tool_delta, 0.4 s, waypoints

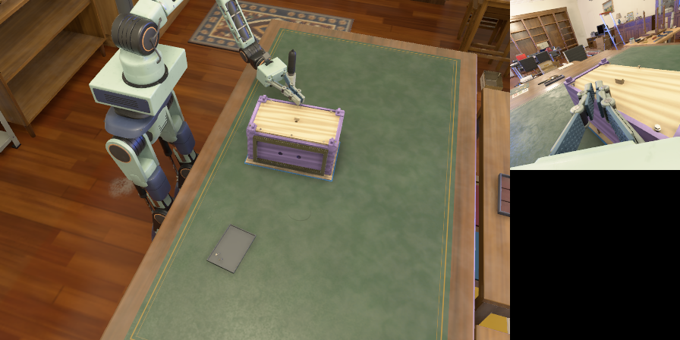R 146 1055 1198, 60 13 -79, -80 1 -61, 6. Base. Camera 2000, 0 77 64, 100 1 0

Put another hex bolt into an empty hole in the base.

R497499501500500500494 B500500500
